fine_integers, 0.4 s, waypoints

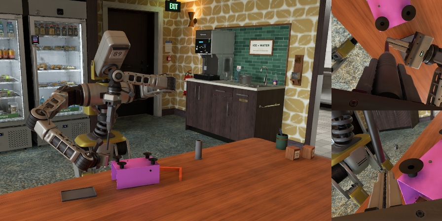R 344 -123 900, -68 70 -22, 73 68 -9, 2. L 337 -91 1077, 0 -15 -99, 72 -68 10, 32. Base. Camera 1692 -629 1411, -83 52 -20, 53 85 2
34440,-12280,89969,-7917,-16407,-5051,172,33743,-9095,107683,27595,11807,-969,3180,0,0,0

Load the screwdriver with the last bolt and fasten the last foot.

34431,-12281,89980,-7917,-16408,-5051,8,33754,-9275,106363,27597,11798,-967,2214,-4,0,0
